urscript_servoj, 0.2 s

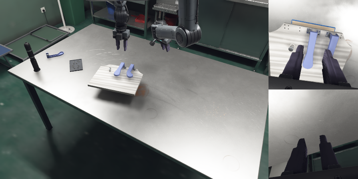R joints -11 13 -22 90 39 -63 37, 384 -306 184, 27 -33 -90, 77 64 0, 27. L joints 63 7 -114 91 -63 -27 -26, 300 2 242, 0 0 -100, -32 -95 0, 38. Torso joints 731. Base. Camera -812 -29 900, 73 -3 -68, -4 -100 1
servoj([-0.1931, 0.2223, -0.3773, 1.5793, 0.6839, -1.0995, 0.6500]) # right
rq_move(183) # right
servoj([1.1031, 0.1245, -1.9923, 1.5912, -1.0956, -0.4687, -0.4463]) # left
rq_move(153) # left
set_torso([0.731])
set_base([0.000, 0.000, 0.0000])

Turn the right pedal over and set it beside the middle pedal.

servoj([-0.1932, 0.2241, -0.3787, 1.5822, 0.6867, -1.1023, 0.6488]) # right
servoj([1.1780, 0.1323, -1.9750, 1.6928, -1.1603, -0.4330, -0.3503]) # left
